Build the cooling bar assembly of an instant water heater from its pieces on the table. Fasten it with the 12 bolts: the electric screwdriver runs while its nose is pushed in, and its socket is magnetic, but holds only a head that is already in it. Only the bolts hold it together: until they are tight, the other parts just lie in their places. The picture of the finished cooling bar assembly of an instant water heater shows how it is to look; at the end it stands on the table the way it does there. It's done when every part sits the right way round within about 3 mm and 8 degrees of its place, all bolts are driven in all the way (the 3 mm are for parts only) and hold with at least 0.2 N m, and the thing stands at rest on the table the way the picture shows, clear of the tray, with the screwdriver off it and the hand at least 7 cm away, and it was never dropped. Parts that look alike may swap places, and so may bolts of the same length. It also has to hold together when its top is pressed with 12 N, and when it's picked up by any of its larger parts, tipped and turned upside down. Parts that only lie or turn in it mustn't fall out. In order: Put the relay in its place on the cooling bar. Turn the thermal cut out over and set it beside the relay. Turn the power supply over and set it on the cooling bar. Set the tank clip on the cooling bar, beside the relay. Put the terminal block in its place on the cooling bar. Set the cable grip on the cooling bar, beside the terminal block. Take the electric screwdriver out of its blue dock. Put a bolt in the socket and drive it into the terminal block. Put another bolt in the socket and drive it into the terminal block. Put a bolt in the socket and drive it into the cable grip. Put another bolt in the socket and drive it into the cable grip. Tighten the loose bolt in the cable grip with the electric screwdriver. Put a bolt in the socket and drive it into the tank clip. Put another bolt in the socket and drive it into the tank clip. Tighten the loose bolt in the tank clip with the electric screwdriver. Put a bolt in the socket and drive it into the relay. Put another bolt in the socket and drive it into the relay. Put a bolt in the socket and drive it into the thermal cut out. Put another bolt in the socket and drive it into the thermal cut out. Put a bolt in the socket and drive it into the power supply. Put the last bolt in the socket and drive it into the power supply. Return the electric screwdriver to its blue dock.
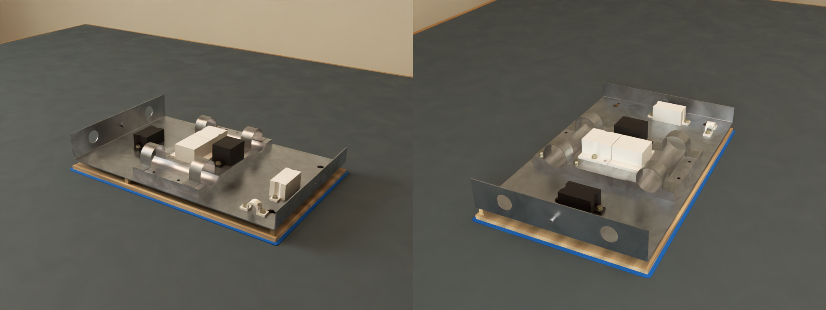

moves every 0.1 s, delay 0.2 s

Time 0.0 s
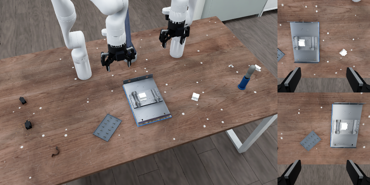C552 R479682428501600501594499534085e419597475 L541679466498600497595503532085e573596537

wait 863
R497501499500502500500 L502503499500499500500
R493502499500504500500 L505507499500498500500
R486504498500508500500 L511514498500495500500
R480507497500513500460 L516521496500493500460
R472510494500518500460 L523530494500490500460
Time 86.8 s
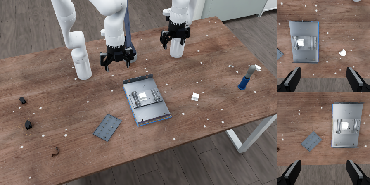C552 R477682428501600501595499530085e418597476 L543681465498600497594503534085e573596537

R465513493500522500460 L528538493500487500460
R461514491500525500478 L530543493500485500500
R460515492500526500500 L530545493499485500500
R460517493500526500500 L530547494499485500463
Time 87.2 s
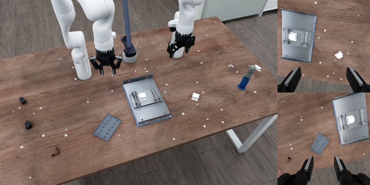C552 R463688425501600501600499497041e415596483 L554697462499600497586503552081e575596534

R460518493500526500500 L530548494499485500500
R459519492500526500500 L529549494500485500500
R459520492499526500500 L529548493499484500500
R460521493499526500500 L529548493499484500500
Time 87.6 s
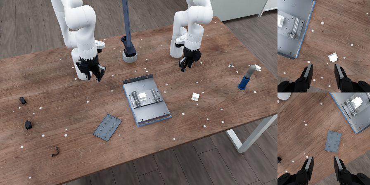C552 R447696421501600501592499460041e413595487 L566717458499600497572503569044e579598525

R460521493500526500500 L528548493499485500500
R460520492500526500500 L526548494499485500500
R460521492500527500500 L525547495499485500500
R462522492499526500500 L522541496499487500500
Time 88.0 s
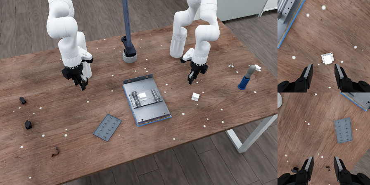C552 R433704418502600500573499432041e412595488 L577736455500600497557503582044e583602514

R462523492500526500500 L518533496499490500500
R462523491500526501500 L512524497499493499500
R462523491500526501500 L508517498500495499500
R462522492499526500500 L503509499
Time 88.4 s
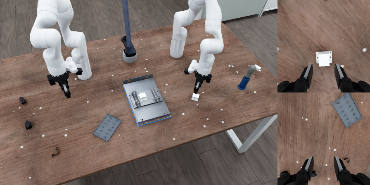C552 R415714412502600500537499407041e410596481 L586753453501600497541503591044e588610500

R461523494499527500500 L501503499
R462523494500526500500
R463523493500526500500
R463523493499526501500
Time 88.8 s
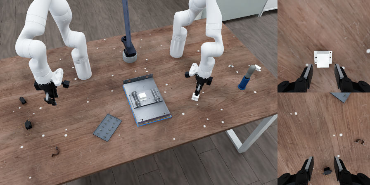C552 R399724409502600500499500400041e406598473 L587755452501600497539503592044e589611498

R463524494499526501500
R462525494500526501500
R462525492500526500500
R462526492499526500500
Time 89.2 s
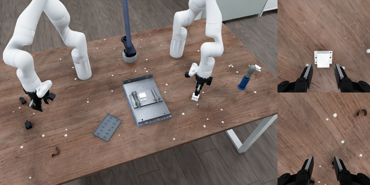C552 R382734405501600499461499408041e401602462 L587755452501600496539503592044e589611498

R462526492499526500500
R463526492500526501500
R466525493500525501500
R472523495499522500500
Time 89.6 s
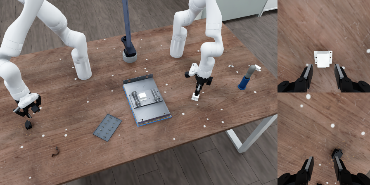C552 R367744401501600499432499426041e395607453 L587755452501600496539503592044e589611498

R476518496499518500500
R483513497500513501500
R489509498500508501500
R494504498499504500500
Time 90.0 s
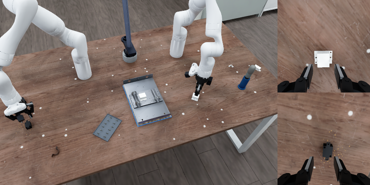C552 R355753399500600499413499450041e389614444 L587755452501600496539503592044e589611498

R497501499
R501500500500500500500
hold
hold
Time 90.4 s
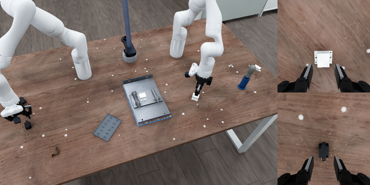C552 R352755398500600498411499455041e387616442 L587755452501600496539503592044e589611498

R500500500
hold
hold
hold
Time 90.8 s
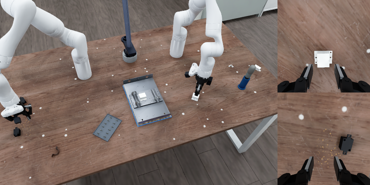C552 R353755398500600498411499455041e387616442 L587755452501600496539503592044e589611498

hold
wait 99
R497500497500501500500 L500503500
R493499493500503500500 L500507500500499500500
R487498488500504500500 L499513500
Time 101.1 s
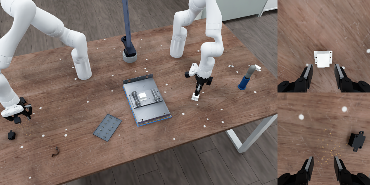C552 R353755398500600498411499455041e387616442 L587755452501600496539503592044e589611498

R482498483500506500500 L499517499e499508487
R478499479500507500500 L499519499
R475501477500508500500 L499517500
R475502477500508500500 L499512500
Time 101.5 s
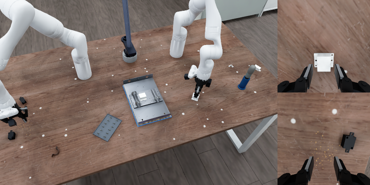C552 R346754392500600498408499462041e384620437 L587761452501600497539503592044e589615492

R479502480500507500500 L500507500
R486502485500504500500
R490501491500503500500
hold
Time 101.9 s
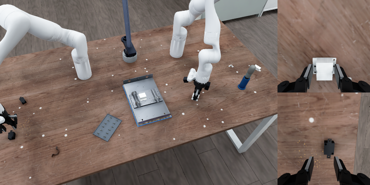C552 R337754384500600499404499471041e381625432 L586766452501600497539503592044e589617490

hold
R500500500
L500500500500500501460
L500500500500500501460
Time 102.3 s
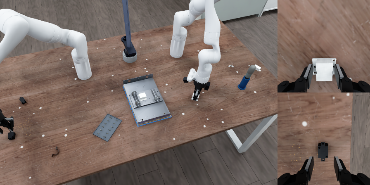C552 R335755382500600499404500474041e379628431 L586766452501600497539503592044e589617490

L500500500500500500460
L500500500500500500460
hold
hold
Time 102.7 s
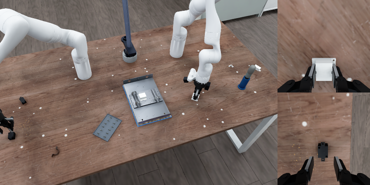C552 R335755382500600499404499473041e379627431 L586766452500600497539503592030e590617490

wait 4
L500499500
L500496500
L500491500
L500487500
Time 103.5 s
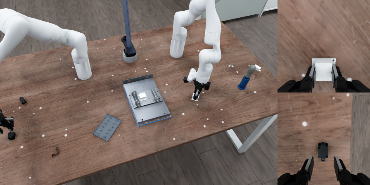C552 R335755382500600499404499473041e379627431 L586766452500600497539503592029e590617490

L500487500
L499490500
L499494500
hold
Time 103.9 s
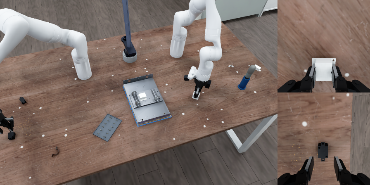C552 R335755382500600499404499473041e379627431 L586761452500600496539503592029e589614493

L500500500
hold
hold
hold
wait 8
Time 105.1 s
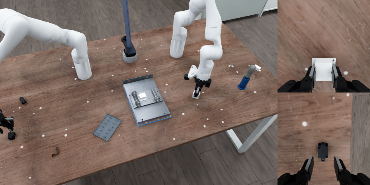C552 R335755382500600499404499473041e379627431 L586760452500600497539503592029e589614495

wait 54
R500501500
R500504500 L499499500500497500500
R501508500 L497498500500494500500
R501514501 L493497499500490500500
R501518501 L491497500500485500500
R500520502 L487495500500480499500
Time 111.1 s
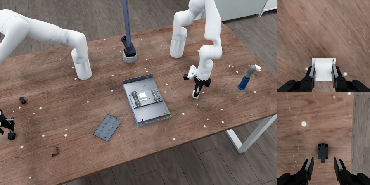C552 R335757382500600499404499473041e379628430 L585759452501600497533503594029e588613495

R500517501 L485494500500477499500e476495502
R500511500 L483494499500475500500
R501506500 L484495500500474500500
L483495499500474500500
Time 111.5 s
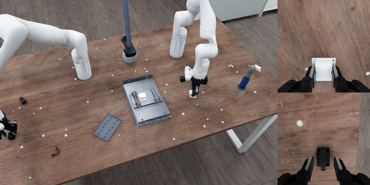C552 R335764382500600499404499473041e377631428 L580757451502600497503503600029e581612495

R500500500499500500460 L482494498500474500500
L483495499500474500500
R499500500500500500500 L483495500500474500500
L482496500500473500500e476498503
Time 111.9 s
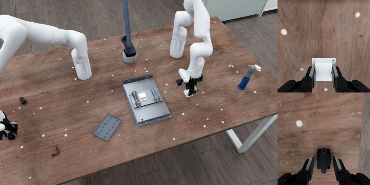C552 R335765383500600498404499473029e376632428 L574755450503600498465503594029e573611496

L482496499500473500500
L482497500500474500500
R500499500 L482496500500474500500
R500497500 L482496500500474500500
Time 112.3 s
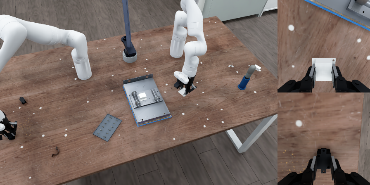C552 R335765383500600498404499473026e376632428 L568753450503600499431503573029e563610498

R501493500 L483496499500474499500
R500489500 L483496499500474500500
R500487500 L483496499500473500500
R500488500 L483497499500473500500
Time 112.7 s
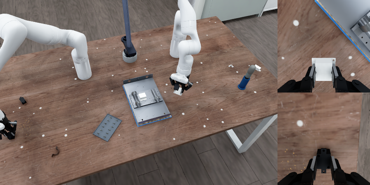C552 R335764383500600498404499473026e377631428 L561751450504600501409503541029e555610500

R501491500 L483497499500474500500
L483497499500474500500e477503505
L483497498500474500500
R500500500 L482498499500474499500
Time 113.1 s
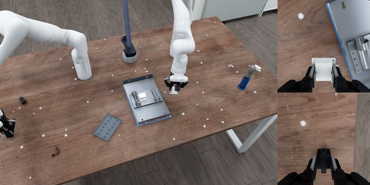C552 R335759383500600498404499473026e378629430 L555750450503600502400503503029e547610502

L482499500500473499500
L482499499500473500500
L483499498500474500500
L482499499500474500500
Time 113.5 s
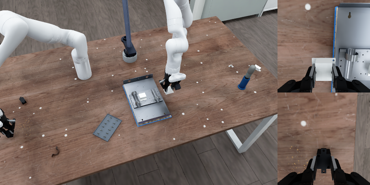C552 R335759383500600498404499473026e378629430 L548749451503600503407503464029e538612504

L481499500500474500500
L482499500500473500500
L483500500501473500500
L482500499500474500500
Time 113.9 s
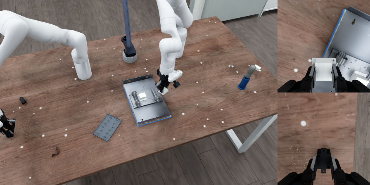C552 R335759383500600498404499473026e378629430 L541748452501600503428503431029e530614507

L482500500500474500500
L482501500500474500500e478509507
L483503500500473500500
L482503500500474501500
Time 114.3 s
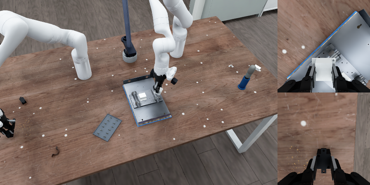C552 R335759383500600498404499473026e378629430 L533749453500600504460503408029e522617509

L482504500500474501500
L483505499500474500500
L484506499501476500500
L486505500500479500500
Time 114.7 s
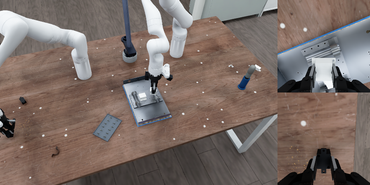C552 R335759383500600498404499473026e378629430 L525750454498600503498503400029e513621512

L489504500500483500500
L492503500500489500500e489508503
L496503499500493500500
hold
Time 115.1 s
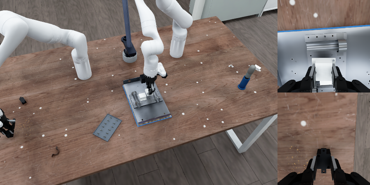C552 R335759383500600498404499473026e378629430 L518752454498600503528503404029e505627514

hold
hold
hold
hold
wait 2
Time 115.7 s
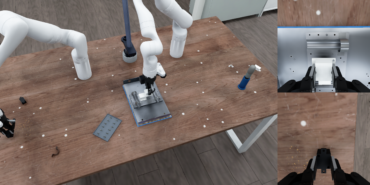C552 R335759383500600498404499473026e378629430 L518753454497600502530503405029e504627514

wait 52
L501502500
L502505500
L503508500500499500500
L503510500
L502509500
L500506499
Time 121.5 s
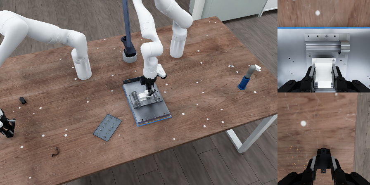C552 R335759383500600498404499473026e378629430 L519755454497600502531503405029e504628513

L499504499
L499504500
L499503500
L499502500
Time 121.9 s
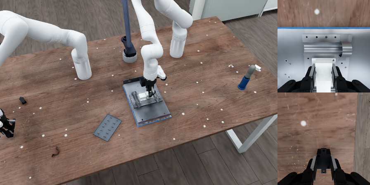C552 R335759383500600498404499473026e378629430 L519758454497600502531503405029e503630511

L499503500
L500503500
L500502500
L500501500
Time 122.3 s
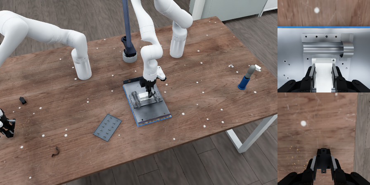C552 R335759383500600498404499473026e378629430 L519759453497600502531503405029e503630511

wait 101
R501500500 L500501500500500500515
R505498501501501499500 L500501500500500500507
R511495503502502497500
R519491505503504495500
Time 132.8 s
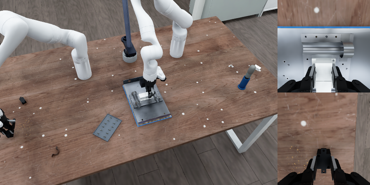C552 R336759383500600499404500474026e378629430 L519759453497600502531503405029e503631510

R528488507505506493500
R538485508507508491500 L500498500
R545483509509510490500 L500496500
R549481512510511488500e513497498 L500492500
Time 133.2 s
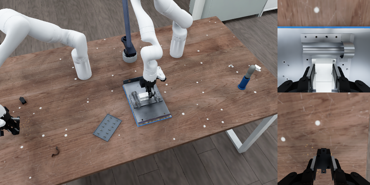C552 R345755385508600504402509480026e380627430 L519759454498600502531503405036e503631510

R551480514511511488500 L500489500
R553480515511511488500 L500485500500501500500
R555481515512510488500 L500482500499502501500
R555483515512510488500 L500480499497505504500
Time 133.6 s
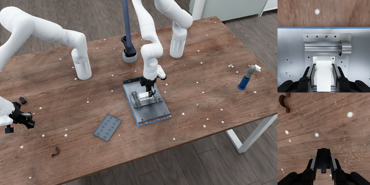C552 R366748390525596514403525498026e386625430 L519756454497600502531503405036e503629512

R555484514513510488500 L502480498495508507500
R554484514513510489500 L503479496492512510500e542467506
R550485513513509490500 L502480496490514511509e556463503
R540488510510507492500 L501484496490513510500e555469501
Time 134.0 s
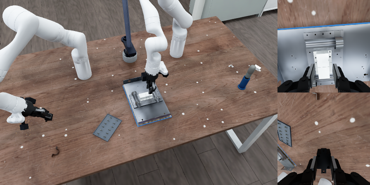C552 R389741397543587525410539518026e390623430 L519748453490599497522500402036e510622515

R528493507508504494500 L501488497492510508500e545478500
R521495506506503495500 L501490497493509507500
R521495505506504496500 L501491497492509507500e536487499
R521494505506504496500 L502491497492509507500
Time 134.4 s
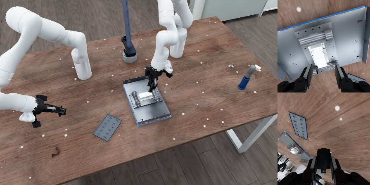C552 R404737401554578532416545531026e393624429 L520742451475596488505489401045e531609515

R520495505506503496500 L502491498493508506500
R519496505505503497500 L501492498493507506500
R519495506505502497500 L501493498493507506500
R518494505505502497500 L502493497493506505500
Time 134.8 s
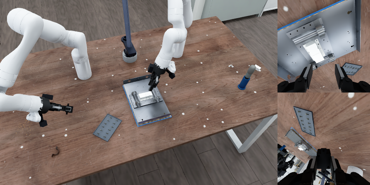C552 R413735403559572536421546539026e395624428 L521739450465592482494478403045e544605515

R518494504505503497500 L501492498493506505500
R518495505505503497500 L501492498493507505500
R518496505505502497500 L502492497492507505500
R517496505505502497500 L501493498492506505500
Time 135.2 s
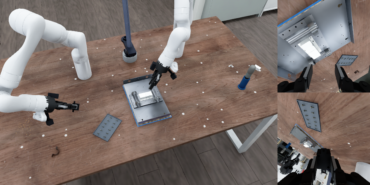C552 R421733406564567538424546546026e397624427 L521736448456587476487468406045e552603515

R517496505505502497500 L501493497492506505500
R517496504505503497500 L501493497492506505500
R518496504505503497500 L501492497492506505500
R518496505505502497500 L501492498492506504500
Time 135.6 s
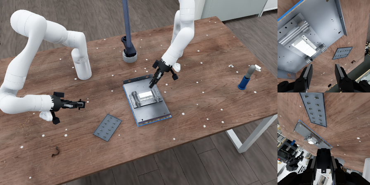C552 R428731408568561541427546551026e398625426 L522733447448580471481456412045e558602514

R519496505506502497500 L502492497491506504500e512501495
R519496506507502496500 L502492498490506505500
R519496506506503496500 L501492498490506505500
R520496505506503497500 L501490497489506505500
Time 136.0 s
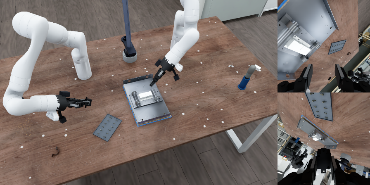C552 R437729410572554544432544558026e400626425 L523730445439572466476442422045e563603511

R521496506506502497500 L502490497489506505500
R522495507507502496500e510504494 L502490496488506505500
R523494507508502496500 L502491496487507505500
R525493506508502496500 L502491497486507505500
